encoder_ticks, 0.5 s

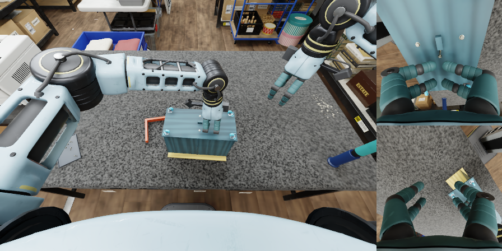R joints 89 64 -74 107 -86 104 88, 452 -291 1099, 0 0 -100, -71 71 0, 56, tips 18 -36 131, 19 36 131, -19 36 131, -19 -36 131. L joints 91 3 -103 82 -84 69 64, 427 -97 952, -4 -15 -99, 97 -24 0, 8, tips 19 12 109, 19 -12 109, -19 -12 109, -19 12 109. Torso joints 751. Base. Head 0 58. Camera 123 -2 1436, 53 0 -85, 0 -100 0
3062,2775,1201,3260,1069,3233,3050,56,18,-36,131,19,36,131,-19,36,131,-19,-36,131,3080,2083,876,2980,1098,2833,2773,8,19,12,109,19,-12,109,-19,-12,109,-19,12,109,751,0,0,2048,2049,2708

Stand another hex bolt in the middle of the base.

3062,2775,1201,3260,1069,3233,3050,56,18,-36,131,19,36,131,-19,37,131,-19,-36,131,3063,2084,869,2971,1093,2827,2715,8,19,12,109,19,-12,109,-19,-12,109,-19,12,109,751,0,0,2048,2048,2708
